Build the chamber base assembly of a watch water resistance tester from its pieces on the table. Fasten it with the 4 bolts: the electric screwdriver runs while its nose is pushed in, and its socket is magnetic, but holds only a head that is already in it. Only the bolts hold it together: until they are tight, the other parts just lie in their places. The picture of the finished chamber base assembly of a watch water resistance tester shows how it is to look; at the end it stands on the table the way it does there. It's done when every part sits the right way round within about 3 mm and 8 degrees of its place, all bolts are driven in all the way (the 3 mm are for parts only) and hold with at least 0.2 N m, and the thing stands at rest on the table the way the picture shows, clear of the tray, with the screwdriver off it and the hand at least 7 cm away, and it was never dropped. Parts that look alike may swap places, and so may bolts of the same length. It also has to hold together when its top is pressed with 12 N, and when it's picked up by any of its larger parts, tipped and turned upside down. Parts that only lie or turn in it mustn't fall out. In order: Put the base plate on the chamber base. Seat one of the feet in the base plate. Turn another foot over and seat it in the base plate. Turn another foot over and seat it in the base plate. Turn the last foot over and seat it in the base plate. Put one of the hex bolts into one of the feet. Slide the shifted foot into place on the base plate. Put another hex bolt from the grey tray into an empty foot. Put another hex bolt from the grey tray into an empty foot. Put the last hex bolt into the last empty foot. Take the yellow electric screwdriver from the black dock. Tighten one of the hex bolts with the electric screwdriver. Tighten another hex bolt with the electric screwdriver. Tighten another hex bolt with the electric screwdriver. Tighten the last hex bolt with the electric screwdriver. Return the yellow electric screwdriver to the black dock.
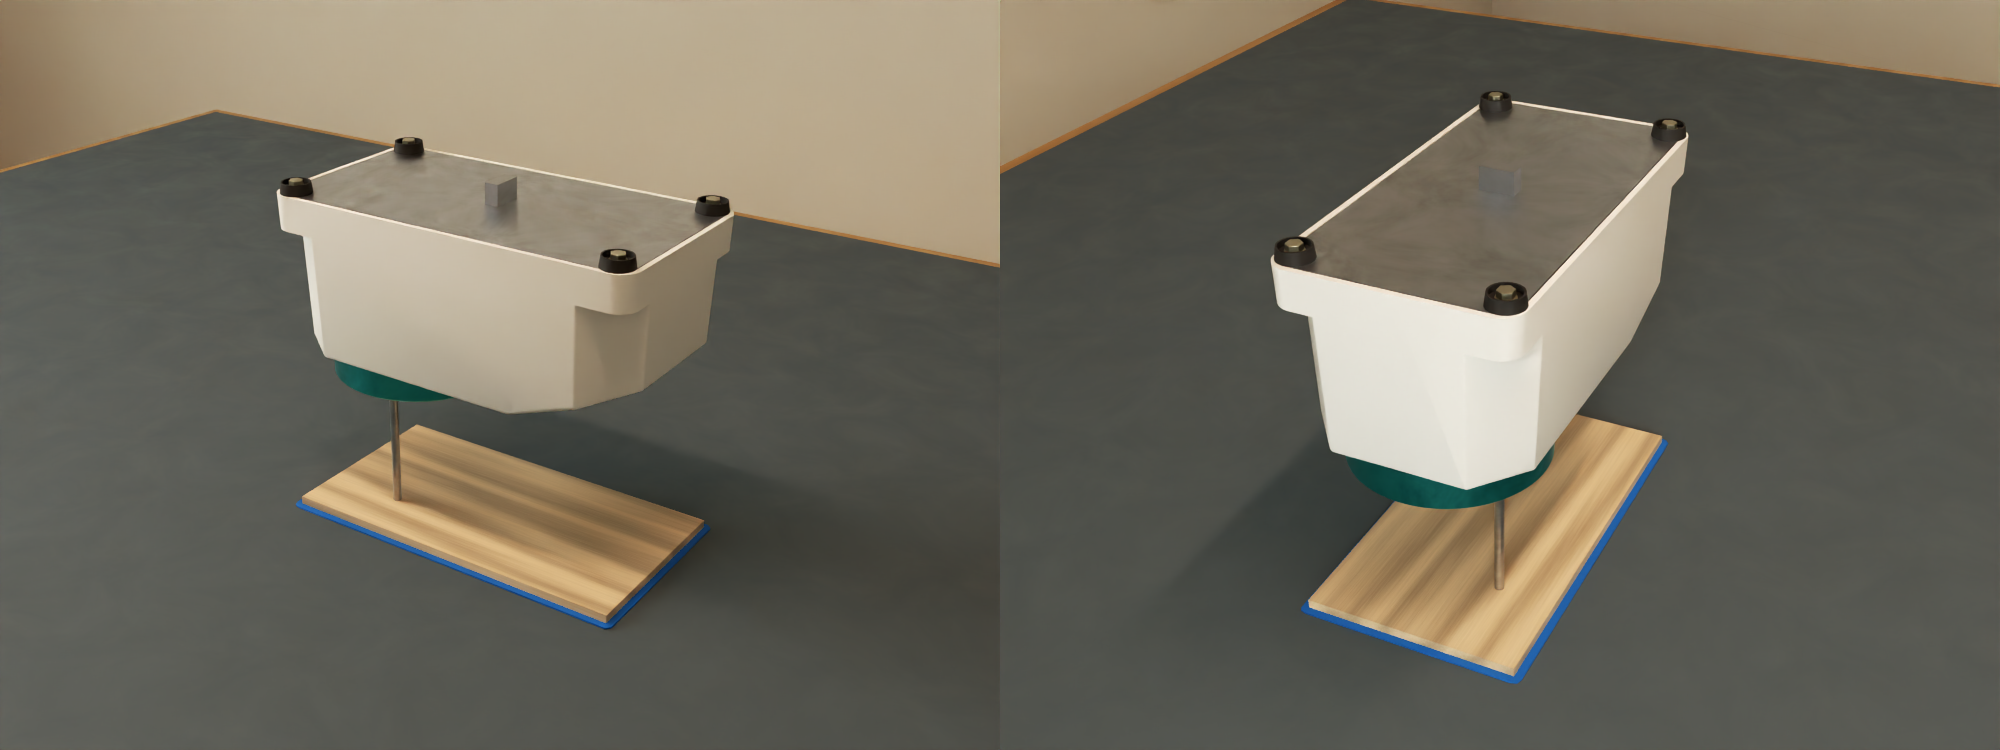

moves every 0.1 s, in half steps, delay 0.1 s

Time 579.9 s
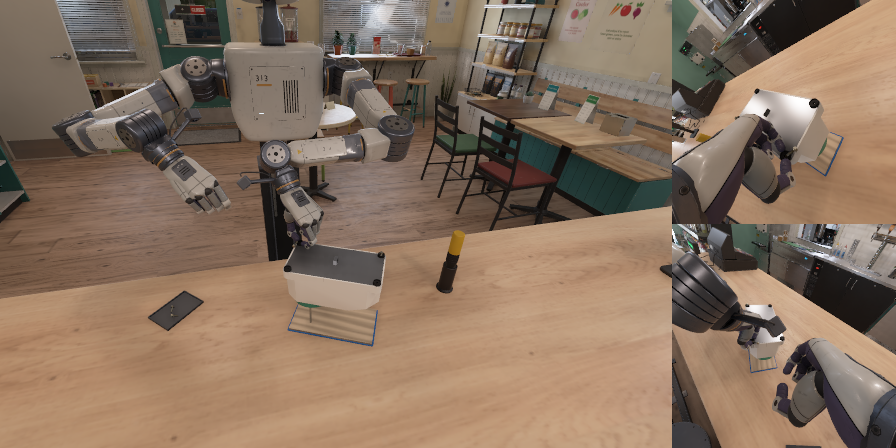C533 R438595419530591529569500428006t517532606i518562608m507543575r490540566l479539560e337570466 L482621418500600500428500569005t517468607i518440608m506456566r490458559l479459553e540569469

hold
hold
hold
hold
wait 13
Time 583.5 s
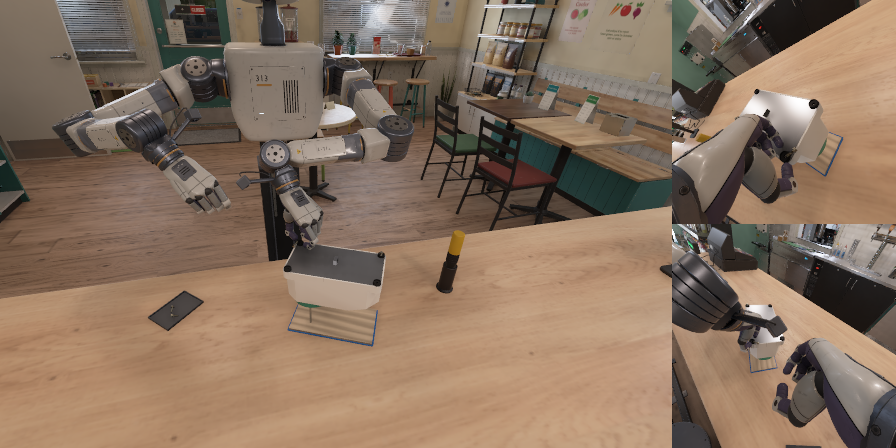C533 R438595419530591529569500428006t517532606i518562608m507543575r490540566l479539560e337570466 L482621418500600500428500569015t517474606i517432608m506457574r490459565l478461559e540569468

L493500493
L493500493
L495500495
L495498497
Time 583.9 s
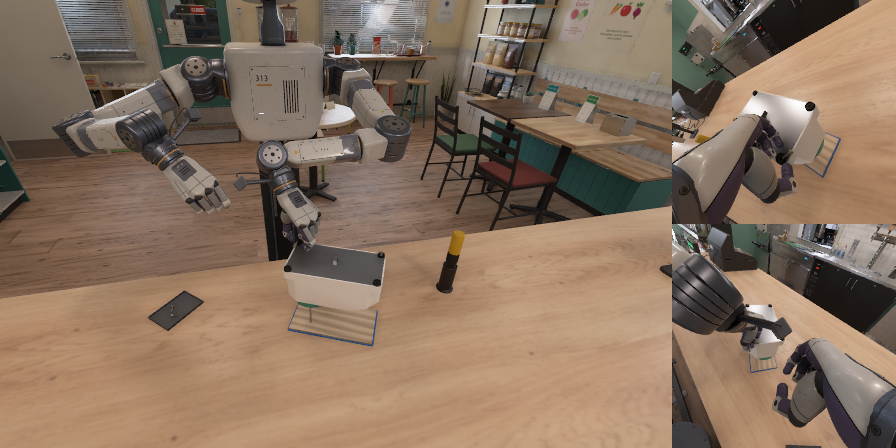C533 R438595419530591529569500428006t517532606i518562608m507543575r490540566l479539560e337570466 L480621416500600500428500569015t517474606i517432608m506457574r490460566l478461559e538569468

hold
hold
hold
L500500498
hold
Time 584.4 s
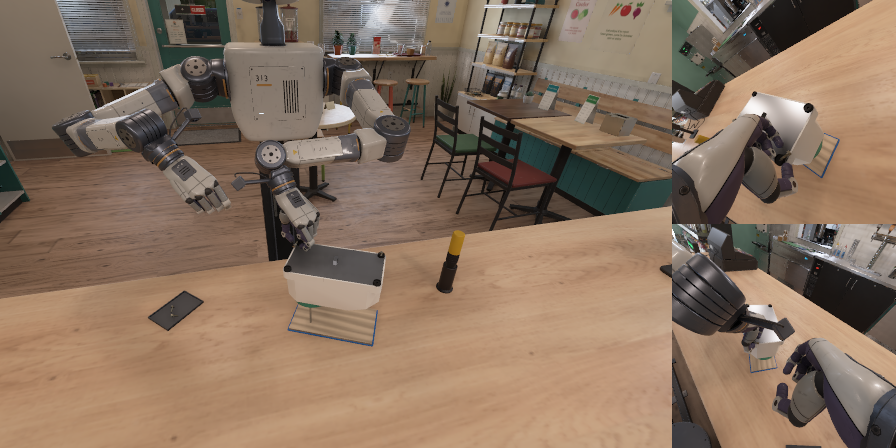C533 R438595419530591529569500428006t517532606i518562608m507543575r490540566l479539560e337570466 L480620416500600500428500569015t517474606i517432608m506457574r490460566l478461559e538569468

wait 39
L500500502
hold
hold
hold
